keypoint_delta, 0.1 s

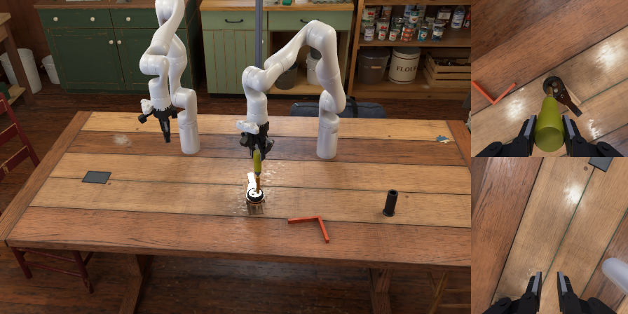R -317 1008 1488, 1 100 0, -28 0 96, 20. L 44 1010 1353, 0 100 -1, -81 1 59, 34. Camera 2060, -2 60 80, 100 4 0

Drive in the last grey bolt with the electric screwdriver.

R500500500 L500508501513500491490500508
